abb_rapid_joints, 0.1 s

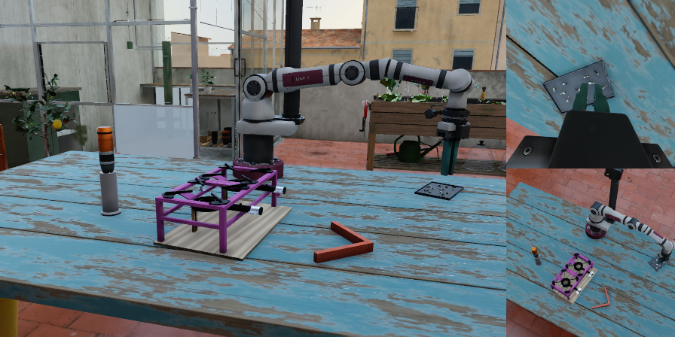R joints -82 75 26 -29 97 14, 79 567 73, -1 -2 -100, 63 -78 1, 10. Camera 1343 339 364, -94 -25 -24, -26 97 1
MoveAbsJ [-82.0,75.0,25.8,-29.2,96.6,13.6], vmax, fine, tool0;
g_MoveTo 10.0;

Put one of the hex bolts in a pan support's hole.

MoveAbsJ [-82.7,75.7,24.6,-28.6,95.7,14.0], vmax, fine, tool0;
